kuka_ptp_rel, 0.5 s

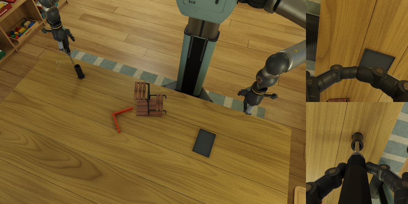R joints 118 78 -135 66 -75 12 -122, 426 -691 257, 2 0 -100, -94 -34 -1, 21, tips 0 -21 144, 23 78 145, 0 18 145, -23 77 145. L joints 93 64 -99 114 -83 -1 -30, 455 342 262, -1 0 -100, 98 19 -1, 0, tips 0 7 127, 23 -88 141, 0 -4 130, -23 -80 144. Torso joints 849. Base. Camera 1106 123 1143, -50 -20 -85, -37 93 0

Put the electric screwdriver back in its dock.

R: PTP_REL {A1 -10.10, A2 0.85, A3 6.02, A4 2.01, A5 4.76, A6 -1.04, A7 2.54}
R: GRIP(6.4)
L: PTP_REL {A1 -0.09, A2 -0.03, A3 -0.05, A4 -0.06, A5 0.10, A6 -0.08, A7 -0.04}
SET_torso({t1 0.8})
